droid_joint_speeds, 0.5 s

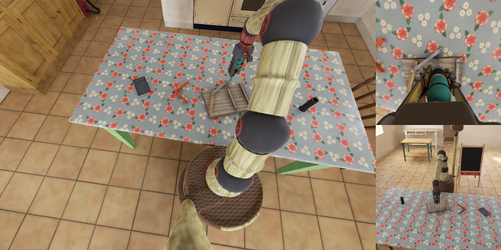R joints 30 21 24 81 2 54 -26, 577 -312 932, 1 2 -100, -9 -100 -2, 34. Torso joints 155. Base. Camera 34 170 1623, 38 -13 -92, -31 -95 0

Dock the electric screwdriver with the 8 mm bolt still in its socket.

[0.00, 0.00, 0.00, 0.00, 0.00, 0.00, 0.00, 1.00, 0.000, 0.000, 0.000, 0.000]
